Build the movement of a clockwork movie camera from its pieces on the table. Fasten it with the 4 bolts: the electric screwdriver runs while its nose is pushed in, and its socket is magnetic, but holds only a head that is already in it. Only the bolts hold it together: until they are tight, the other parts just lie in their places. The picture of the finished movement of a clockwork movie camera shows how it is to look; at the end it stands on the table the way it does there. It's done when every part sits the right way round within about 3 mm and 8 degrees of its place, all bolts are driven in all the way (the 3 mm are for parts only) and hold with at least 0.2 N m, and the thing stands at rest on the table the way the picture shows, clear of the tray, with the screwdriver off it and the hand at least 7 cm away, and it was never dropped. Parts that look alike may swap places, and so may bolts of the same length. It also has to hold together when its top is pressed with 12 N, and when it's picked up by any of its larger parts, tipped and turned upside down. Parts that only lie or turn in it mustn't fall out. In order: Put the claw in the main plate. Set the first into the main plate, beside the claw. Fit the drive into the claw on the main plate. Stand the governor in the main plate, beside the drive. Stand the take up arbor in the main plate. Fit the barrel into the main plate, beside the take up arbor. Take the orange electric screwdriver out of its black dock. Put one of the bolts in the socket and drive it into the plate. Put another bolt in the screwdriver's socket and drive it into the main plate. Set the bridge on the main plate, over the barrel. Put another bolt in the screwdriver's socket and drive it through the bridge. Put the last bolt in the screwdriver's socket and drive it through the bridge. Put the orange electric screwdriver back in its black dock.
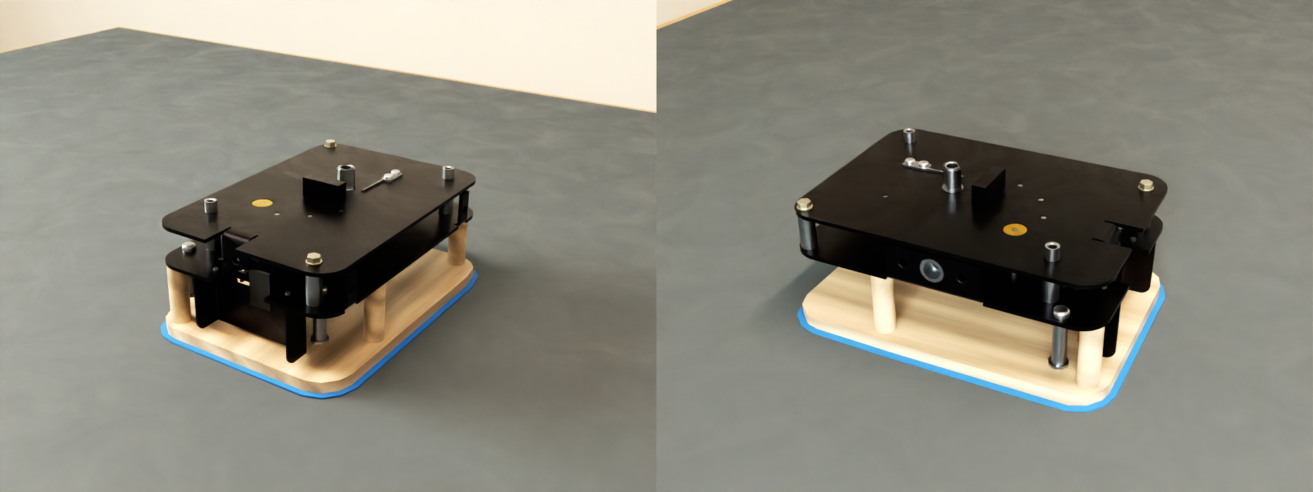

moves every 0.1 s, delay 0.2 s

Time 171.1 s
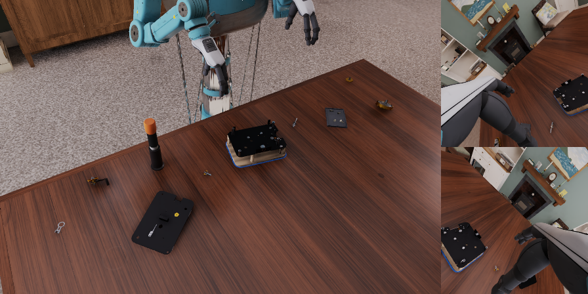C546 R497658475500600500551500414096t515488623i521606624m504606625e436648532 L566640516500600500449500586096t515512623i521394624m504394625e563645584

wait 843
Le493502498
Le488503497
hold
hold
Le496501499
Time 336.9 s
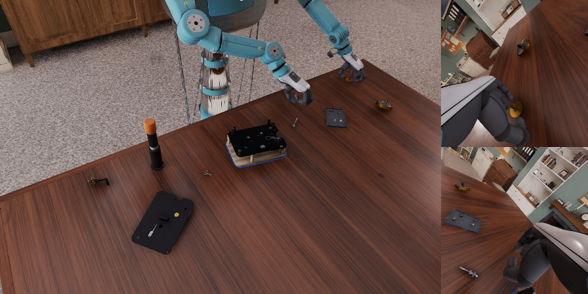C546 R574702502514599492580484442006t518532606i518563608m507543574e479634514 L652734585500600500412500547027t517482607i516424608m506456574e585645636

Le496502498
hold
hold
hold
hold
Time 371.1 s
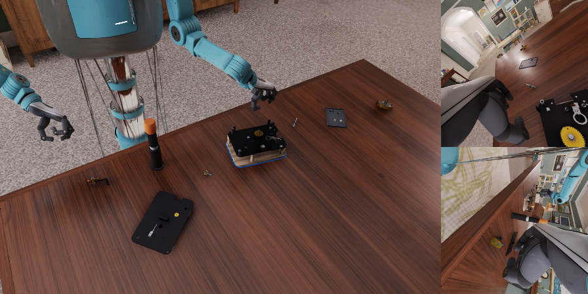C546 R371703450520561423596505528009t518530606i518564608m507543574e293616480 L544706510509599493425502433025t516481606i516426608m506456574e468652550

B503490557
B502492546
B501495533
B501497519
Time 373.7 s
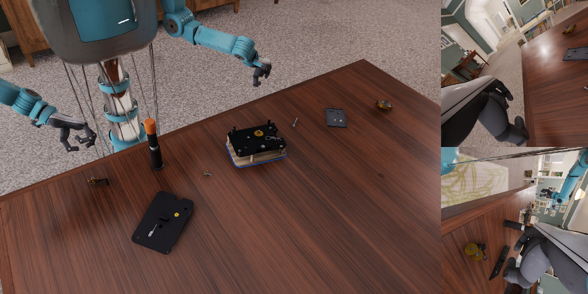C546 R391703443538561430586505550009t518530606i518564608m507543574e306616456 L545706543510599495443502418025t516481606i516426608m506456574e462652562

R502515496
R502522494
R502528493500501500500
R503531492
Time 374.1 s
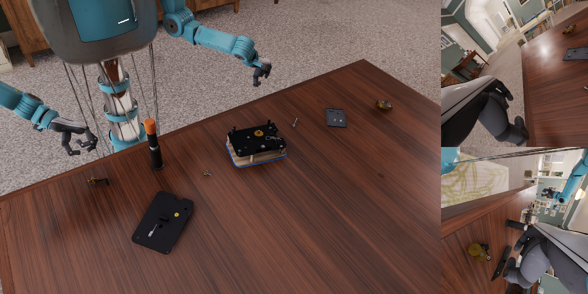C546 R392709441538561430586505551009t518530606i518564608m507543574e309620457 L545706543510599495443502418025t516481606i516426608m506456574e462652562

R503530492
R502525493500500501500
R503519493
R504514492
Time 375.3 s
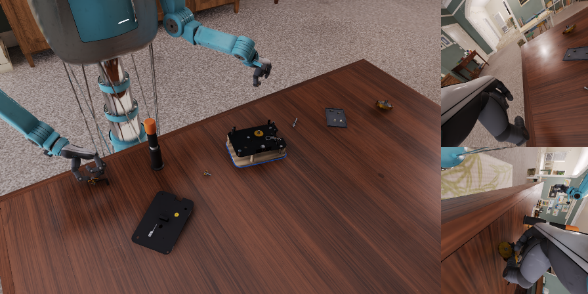C546 R396728433537561430586505550009t518530606i518564608m507543574e325632458 L545706543510599495443502418025t516481606i516426608m506456574e462652562

hold
Re495504506
hold
R499501500
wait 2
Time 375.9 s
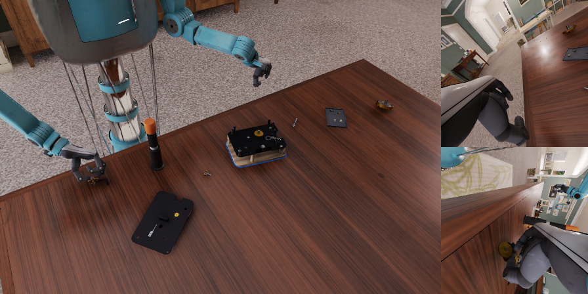C546 R396728433537561430586505550009t518530606i518564608m507543574e324632460 L545706543510599495443502418025t516481606i516426608m506456574e462652562

hold
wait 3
R500500500500501500500
hold
R500500500
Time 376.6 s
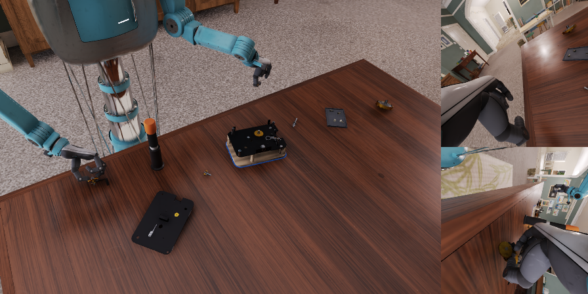C546 R396728432537561430587505550009t518530606i518564608m507543574e324633460 L545706543510599495443502418025t516481606i516426608m506456574e462652562

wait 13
Rt500502500i500498500
Rt500505500i500495500
hold
Ri501495500
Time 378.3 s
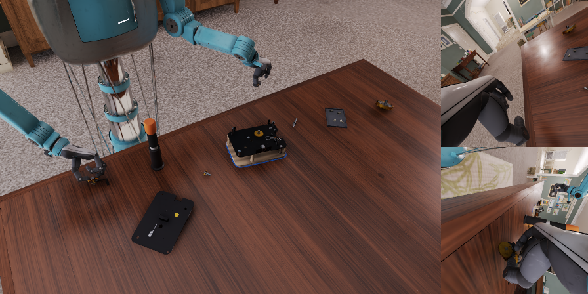C546 R396728432536561429587505549008t518531606i518564608m507543574e324633460 L545706543510599495443502418025t516481606i516426608m506456574e462652562

Rt500497500i501495500
Ri500495500
Ri500495500
Ri500495500
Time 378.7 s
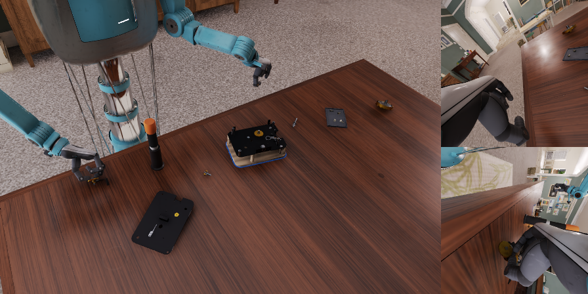C546 R396728432536561429587505549003t517533606i519557608m507543574e324633460 L545706543510599495443502418025t516481606i516426608m506456574e462652562

Rt500501500i500499500
Rt500504499i500498499m500500499
Rt501505498i501497498m500500497
Rt501505498
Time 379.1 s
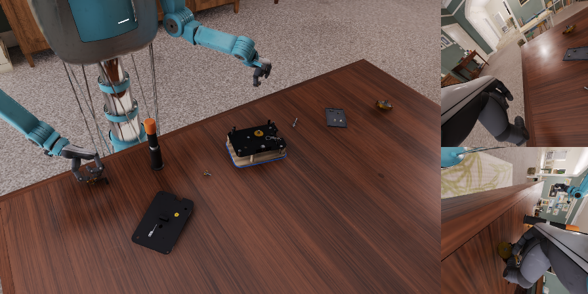C546 R396728432536561429587505549003t517531607i519554608m507543574e324633460 L545706543510599495443502418025t516481606i516426608m506456574e462652562

Rt501504498i501495497m500500497
Rt501504498i501494497m500500497
Rm500500497
Rm500500497
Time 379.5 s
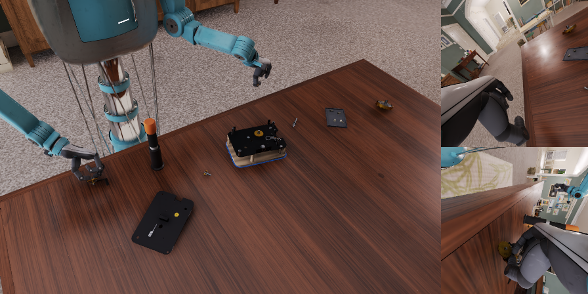C546 R396728432536561429587505549000t517534606i519555608m507543571e324632460 L545706543510599495443502418025t516481606i516426608m506456574e462652562

Rm500500497
Rm500500497
R500501500501502500500m500500497
R500501500503504499500m500500497
R500500500505506498500
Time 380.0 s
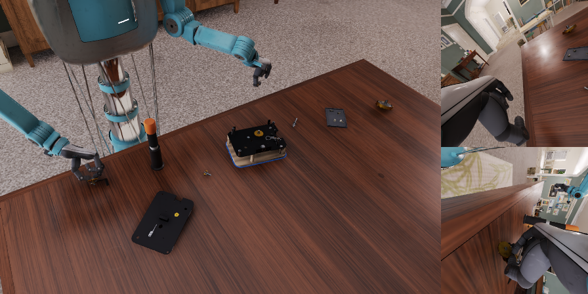C546 R396728432536561429587505549000t517534607i519555609m507543566e324633460 L545706543510599495443502418025t516481606i516426608m506456574e462652562

R500500500507508497500m500501498
R500500500508509497500
R500500499508510496500
R499500499508510496500m500501499
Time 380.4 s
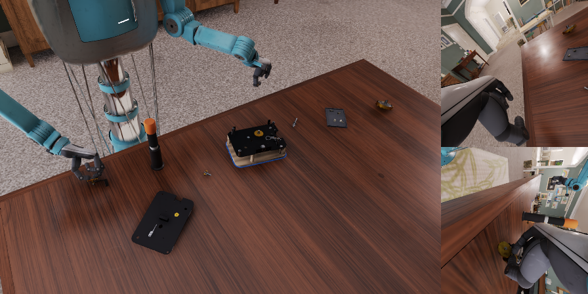C546 R395728432531566431592499540001t517534606i519555609m507544564e323633461 L545706543510599495443502418025t516481606i516426608m506456574e462652562

R499500498508510496500
R499500498508510496500
R499500498508509495500
R498501498508509495500
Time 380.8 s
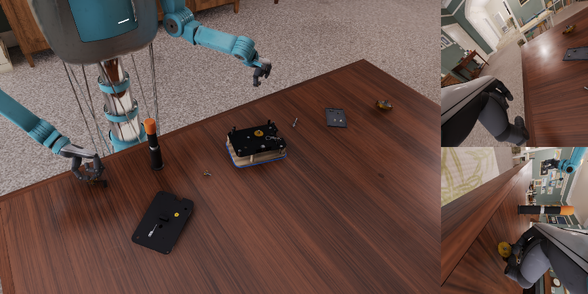C546 R395728432525572435596490525001t517534606i519555609m507545562e322634462 L545706543510599495443502418025t516481606i516426608m506456574e462652562

R498501498507510494500
R498501498507510494500
R498501498507510494500
R498501498506510494500
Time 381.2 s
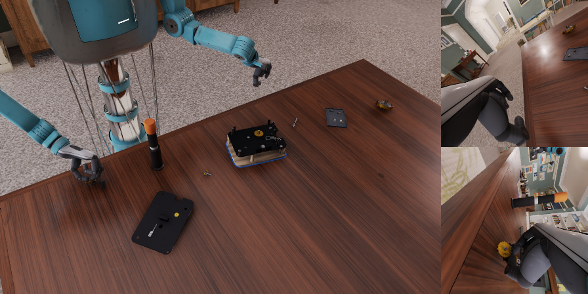C546 R394728431522577441597479510001t517534607i519555609m507545562e321634463 L545706543510599495443502418025t516481606i516426608m506456574e462652562

R498501499506510494500
R498501499506509494500
R498501499506509493500
R498502499505510493500i501494496
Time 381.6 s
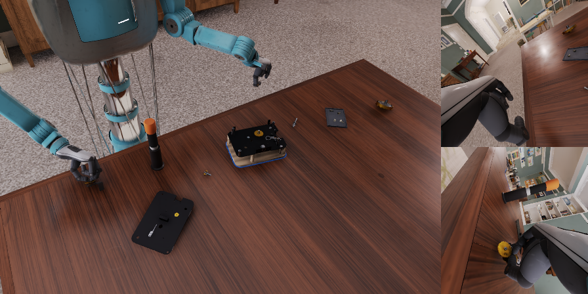C546 R393728431521581445595471493001t518534607i519555609m507545562e321635465 L545706543510599495443502418025t516481606i516426608m506456574e462652562

R498502499505510493500
R498502500505510493500
R497501499505510492500
R497501500505509492500
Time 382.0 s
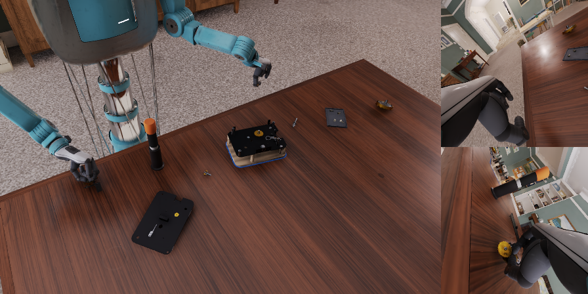C546 R392729430522583449589462476001t518534607i519555609m507545562e321637467 L545706543510599495443502418025t516481606i516426608m506456574e462652562

R497502500504509492500t500503498
R497502500503510492500
R498501500503510492500
R498501501503510492500i501494496
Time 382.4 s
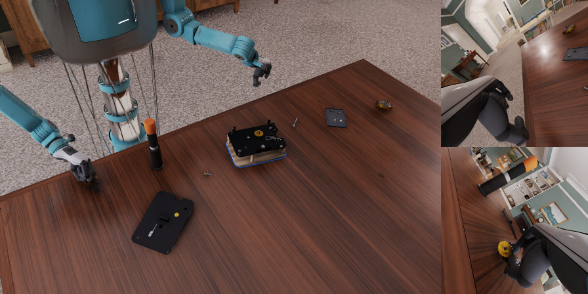C546 R391730431525584452580454461001t518534607i519555608m507545562e322639470 L545706543510599495443502418025t516481606i516426608m506456574e462652562

R497502500503510492500
R497502500503508493500
R498501501502506494500
R499500501501505496500
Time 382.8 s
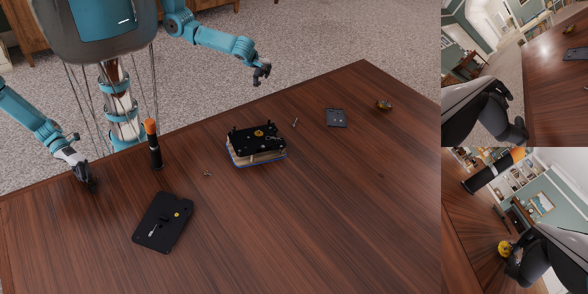C546 R390730431528583452567447448001t518534607i519555608m507545562e323642473 L545706543510599495443502418025t516481606i516426608m506456574e462652562

hold
hold
hold
hold
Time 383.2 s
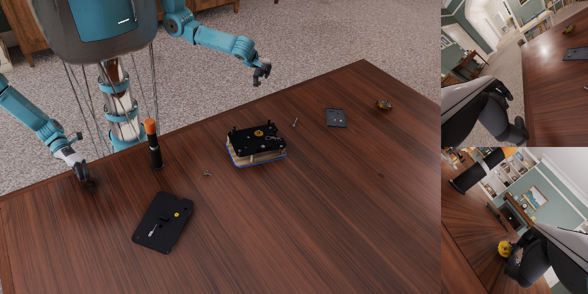C546 R390730431529583452562445444001t518534607i519555608m507545562e324643474 L545706543510599495443502418025t516481606i516426608m506456574e462652562

Re495505514
Ri501494497
Rt500501499i501497498
Rt500499500i500501500
hold
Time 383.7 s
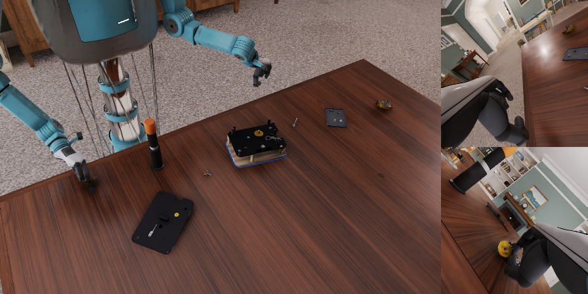C546 R389731431529583452562445444001t518534607i519555608m507545562e322644478 L545706543510599495443502418025t516481606i516426608m506456574e462652562

Rt500498500i499502500
Rt500497500i499503500
Rt500496500i499504500
Rt500496500i499507500m500499505
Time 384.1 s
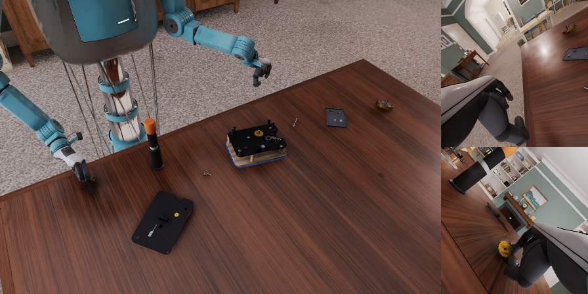C546 R390730431529583452562445444003t518532607i519556608m507545562e322644478 L545706543510599495443502418025t516481606i516426608m506456574e462652562

Rt500498500m500499506
Rt500501500m500500507
Rt500502500m500500506
Rt500502500m500500505
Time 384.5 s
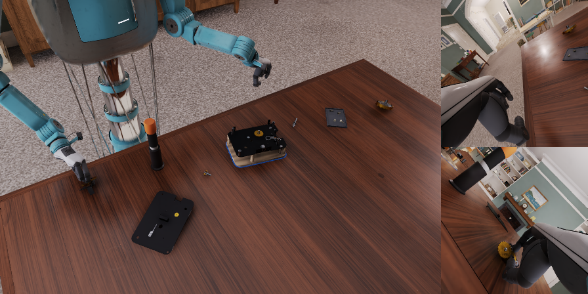C546 R390730431529583452562445444010t518528607i518563608m507544567e322644478 L545706543510599495443502418025t516481606i516426608m506456574e462652562

Rm500499504
Rm499500502
Rm499500502
hold
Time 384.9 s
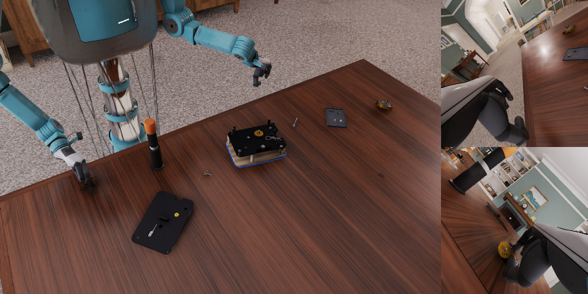C546 R390730431529583452562445444008t518530607i518564608m506544573e322644478 L545706543510599495443502418025t516481606i516426608m506456574e462652562

Rm500500501
hold
R499497502
R498493504
R497489505
R497485504
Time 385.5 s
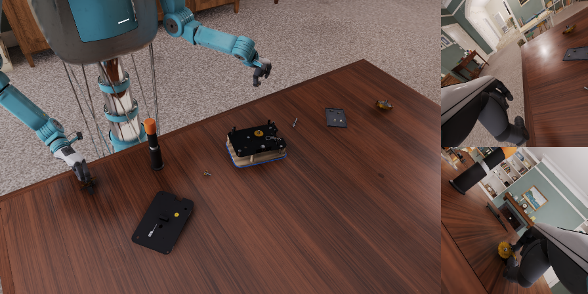C546 R389730432529583452562445444008t518531607i518564608m506544574e320643478 L545706543510599495443502418025t516481606i516426608m506456574e462652562

R498480503
R499474501
R500477500
R500483500
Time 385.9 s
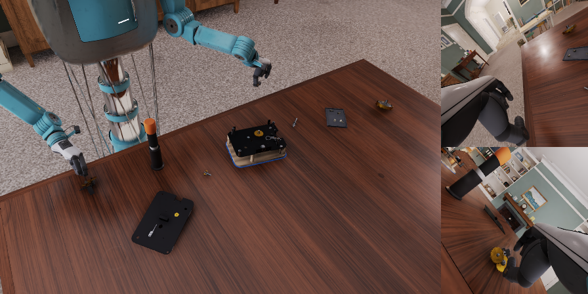C546 R388722433529583452562445443008t518531607i518564608m506544574e312639477 L545706543510599495443502418025t516481606i516426608m506456574e462652562

R500491500
hold
hold
R500500500
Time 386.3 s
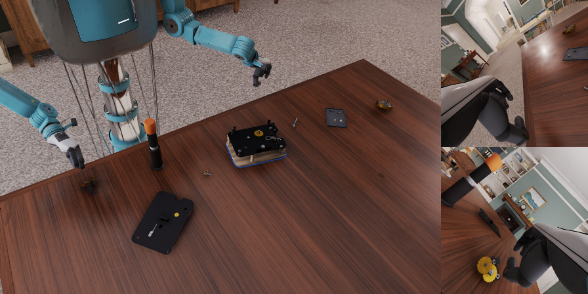C546 R388716433529583452562445444008t518531607i518564608m506544574e309637476 L545706543510599495443502418025t516481606i516426608m506456574e462652562

hold
Re498503506
hold
hold
hold
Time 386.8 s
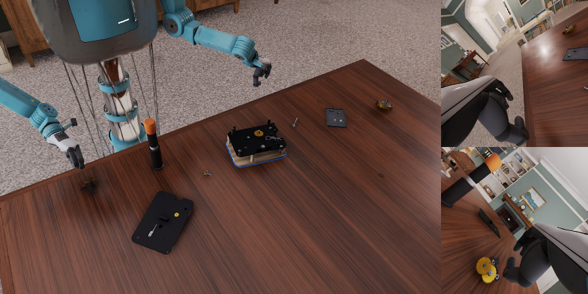C546 R388716433529583452562445443008t518531607i518564608m506544574e309637478 L545706543510599495443502418025t516481606i516426608m506456574e462652562

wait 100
Rt500499500i500501500
R500495500500501502500t499493499i499506499
R501488501499502506500t499489500i499511499
R502478501498504510500t497487501i498513500
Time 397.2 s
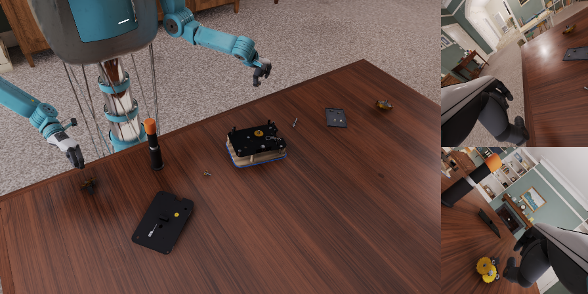C546 R388716433529583452562445443009t518530607i518564608m506544574e308637478 L545706543510599495443502418025t516481606i516426608m506456574e462652562

R503470502498505514500t499491501i499509500
R503467502499505517500t498495500
R502466502501504518500t500498500
R501467501502503518500e503492484
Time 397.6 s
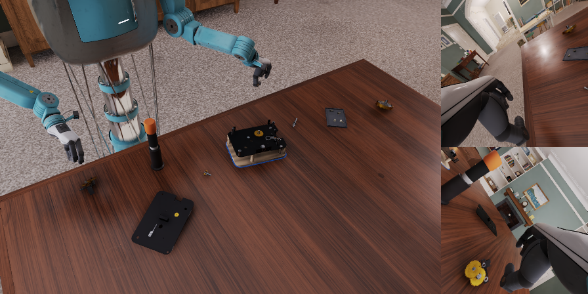C546 R388705434512585448566455440028t516517607i516577608m506544574e305634477 L545706543510599495443502418025t516481606i516426608m506456574e462652562

R502469501503502518500
R502472501504501518500
R502475501506500518500
R502479501508499517500
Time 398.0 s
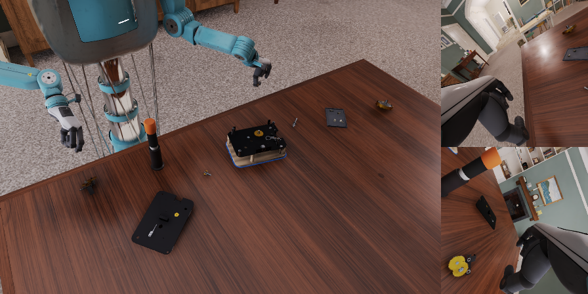C546 R388691434487586451573475436030t516516607i516578608m506544574e307631470 L545706543510599495443502418025t516481606i516426608m506456574e462652562

R503482501509497516500
R503488501510495515500
R502495501511494514500
R501499501511493513500
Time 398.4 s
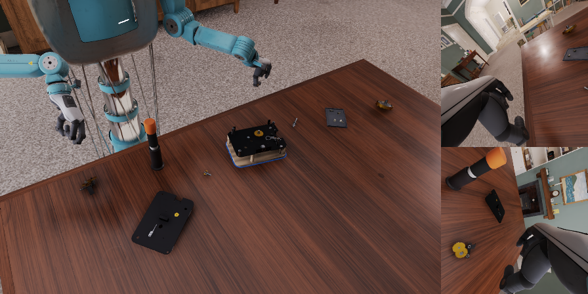C546 R388682435466586461578502437030t516516607i516578608m506544574e314631464 L545706543510599495443502418025t516481606i516426608m506456574e462652562

R501501501512491511500
R500501501513490508500
R500501500513489506500
R500501500512487504500e499487489
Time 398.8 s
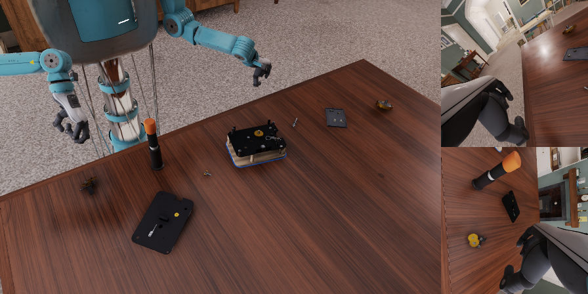C546 R388682436455584471582527450030t516516607i516578608m506544574e318629459 L545706543510599495443502418025t516481606i516426608m506456574e462652562

R501500501512486502500
R500500501511486500500
R499501502510486498500
R498501502509485495500
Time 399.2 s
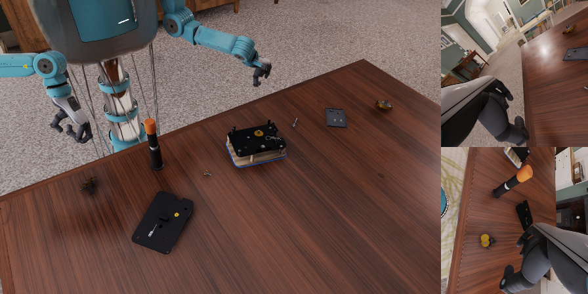C546 R388682436455586477588539473030t516516607i516578608m506544574e316624455 L545706543510599495443502418025t516481606i516426608m506456574e462652562

R498500502508485494500
R498501502506485492500
R498503502505485490500
R497509502503485489500
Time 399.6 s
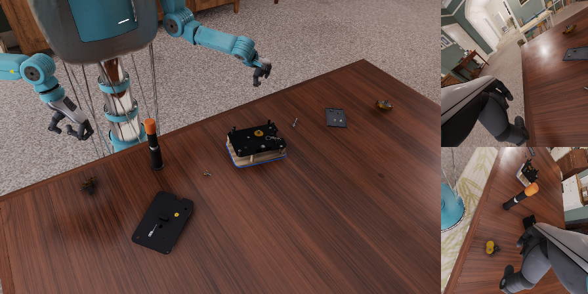C546 R388683437466592479594534498030t516516607i516578608m506544574e311618455 L545706543510599495443502418025t516481606i516426608m506456574e462652562

R497516502501486488500
R497521502499487487500
R497525502497488487500
R497529503495489486500
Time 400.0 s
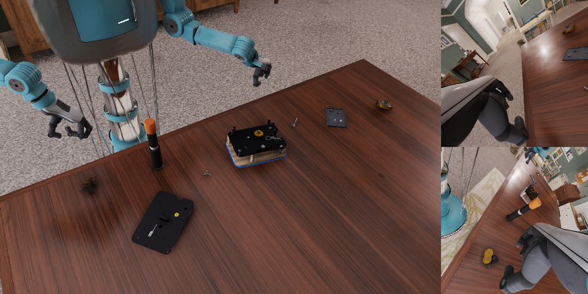C546 R387688438487596477596518521030t516516607i516578608m506544574e304615457 L545706543510599495443502418025t516481606i516426608m506456574e462652562

R497532503494490486500
R497529503493493488500
R499523503493495490500
R499519503494496491500
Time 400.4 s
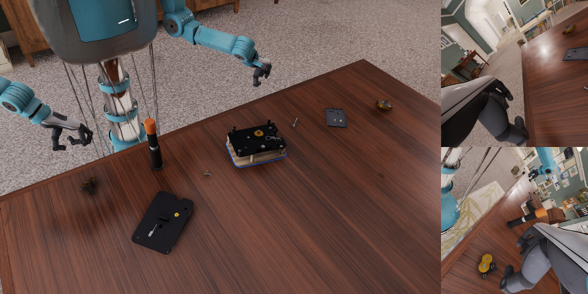C546 R387701439510595470594501535030t516516607i516578608m506544574e302617460 L545706543510599495443502418025t516481606i516426608m506456574e462652562

R499519502494496492500
R499520501493496493500
R499522501493497493500
R498522501493497493500
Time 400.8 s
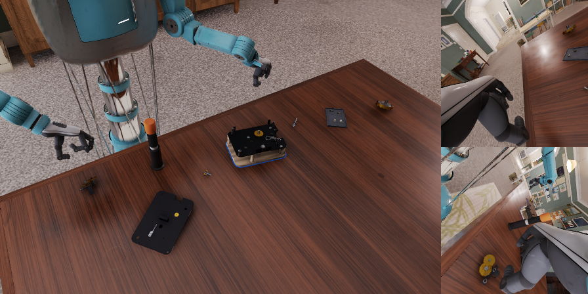C546 R387709440524590463591492541030t516516607i516578608m506544574e303622464 L545706543510599495443502418025t516481606i516426608m506456574e462652562

R498519501493498494500
R499515501494498495500
R499508501496499497500
hold
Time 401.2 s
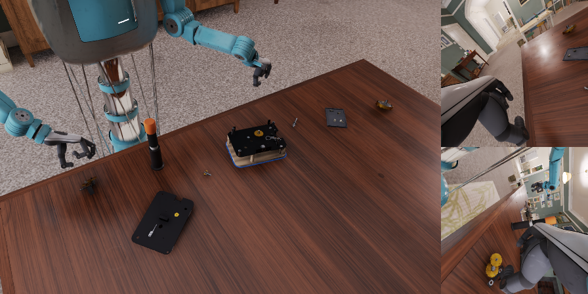C546 R387718440534583456588487545030t516516607i516578608m506544574e305635480 L545706543510599495443502418025t516481606i516426608m506456574e462652562

R500500500
R500500499500500500500
hold
hold
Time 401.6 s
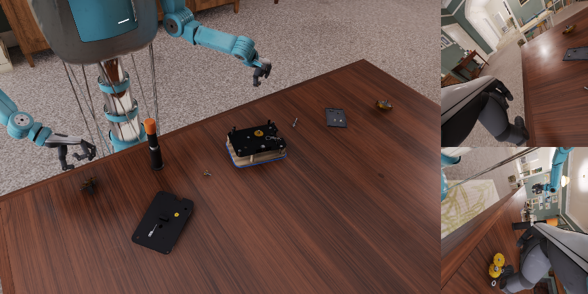C546 R387719440536581454588487546030t516516607i516578608m506544574e305636481 L545706543510599495443502418025t516481606i516426608m506456574e462652562

hold
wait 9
R502504498
R505509496
R507513493
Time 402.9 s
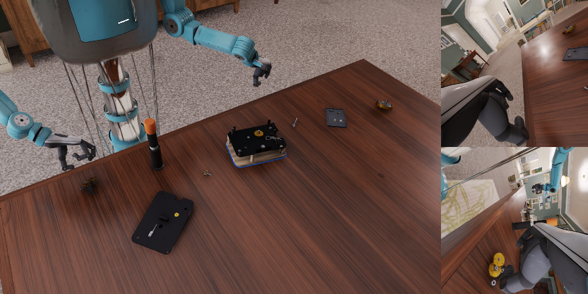C546 R387719440536581454588487546030t516516607i516578608m506544574e306637481 L545706543510599495443502418025t516481606i516426608m506456574e462652562

R508516491
R508516492500501500500
R507513493
R505511494
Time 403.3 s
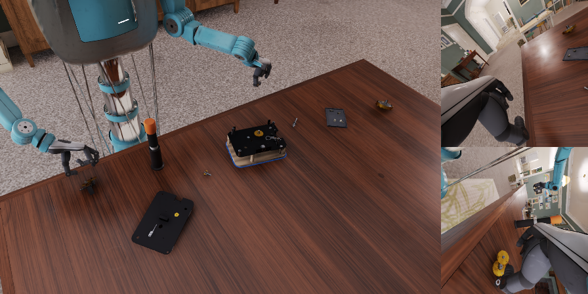C546 R390725437536581454588487546030t516516607i516578608m506544574e314642482 L545706543510599495443502418025t516481606i516426608m506456574e462652562

R505510494
R504509495
R503506496
hold
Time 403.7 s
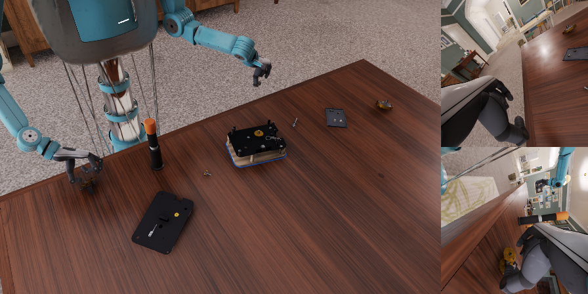C546 R392730434536581454588487545030t516516607i516578608m506544574e320645481 L545706543510599495443502418025t516481606i516426608m506456574e462652562

R500501500
hold
R500500500
hold
Re509510517
hold
